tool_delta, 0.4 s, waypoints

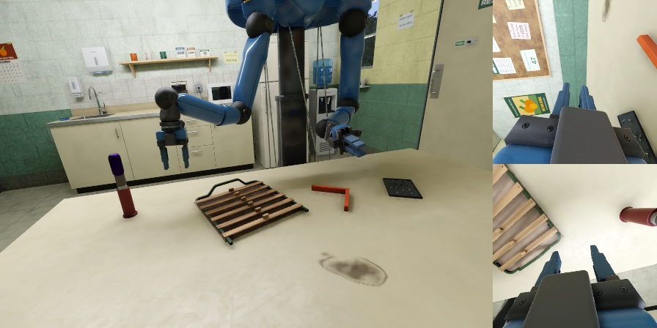R -265 255 768, -3 100 -6, -99 -3 -10, 59. L 350 237 731, 21 13 -97, 20 97 17, 22. Base. Camera 412, -3 33 94, 100 8 0

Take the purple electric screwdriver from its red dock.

R513581457496506549503 L500500500 B500500500
